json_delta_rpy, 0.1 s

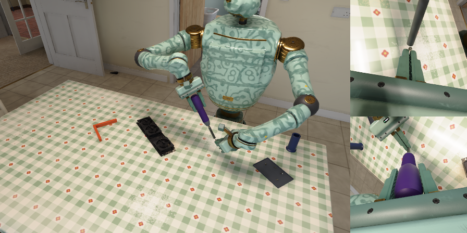R 460 -64 247, 0 50 -86, 66 -65 -38, 37. L 459 42 80, -45 -61 -65, -89 39 24, 2. Base. Camera 1306 205 821, -74 -34 -58, -42 91 1

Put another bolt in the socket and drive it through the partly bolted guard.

{"right": {"grip": 0.25}, "left": {"position": {"x": 0.5, "y": -0.5, "z": 0.7}, "grip": 0.00}}
